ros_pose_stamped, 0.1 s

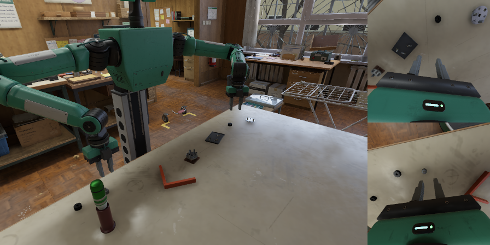R 381 -434 103, 0 0 -100, -1 100 0, 26. L 494 286 166, 0 0 -100, 64 77 0, 39. Base. Camera 1014 -663 602, -62 64 -45, 72 69 -2
right_pose: {position: {x: 0.3814, y: -0.4341, z: 0.1030}, orientation: {x: -0.003, y: 1.000, z: -0.002, w: 0.002}}
right_gripper: {position: 0.0259}
left_pose: {position: {x: 0.4939, y: 0.2856, z: 0.1665}, orientation: {x: -0.341, y: -0.940, z: 0.001, w: 0.000}}
left_gripper: {position: 0.0389}
base: {forward: 0.0000, left: 0.0000, turn_left: 0.000}

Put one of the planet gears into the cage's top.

right_pose: {position: {x: 0.3764, y: -0.4465, z: 0.0821}, orientation: {x: -0.002, y: 1.000, z: -0.003, w: 0.003}}
left_pose: {position: {x: 0.4696, y: 0.3129, z: 0.1338}, orientation: {x: -0.401, y: -0.916, z: 0.001, w: 0.001}}
base: {forward: 0.0000, left: -0.0003, turn_left: 0.000}
